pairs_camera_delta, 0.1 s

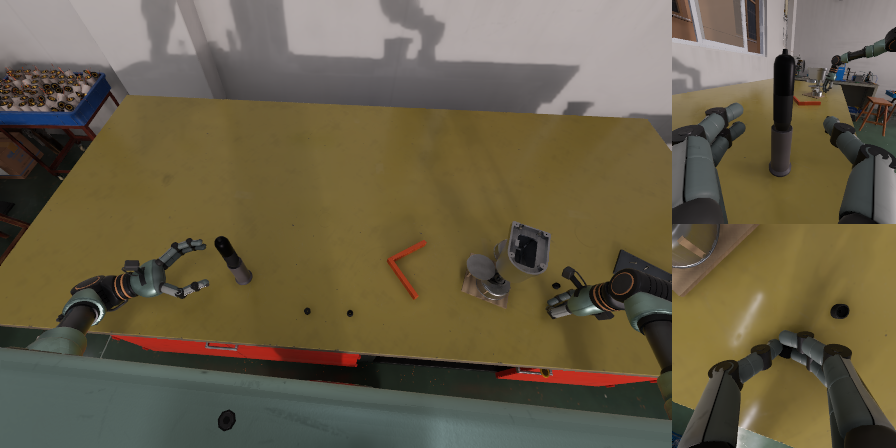R 574 218 786, -3 38 92, 87 -45 22, 2, tips 0 -10 144, 12 3 144, -12 14 147. L -328 96 720, 95 -29 15, 33 80 -51, 89, tips 0 54 146, 12 -53 147, -12 -52 147. Base. Camera 799, 0 -54 -84

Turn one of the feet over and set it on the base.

R: position x=+0 y=+0 z=+0 grip=-2 thumb thumb_x=+0 thumb_y=+6 thumb_z=-2 index index_x=+0 index_y=-1 index_z=+0 middle middle_x=+0 middle_y=-9 middle_z=-3 | L: position x=+0 y=+0 z=+0 rotation rx=+0.0 ry=+0.0 rz=+0.0 grip=+1 thumb thumb_x=+0 thumb_y=+0 thumb_z=+0 index index_x=+0 index_y=+0 index_z=+0 middle middle_x=+0 middle_y=+0 middle_z=+0 | base forward=+0 left=+0 turn_left=+0.0
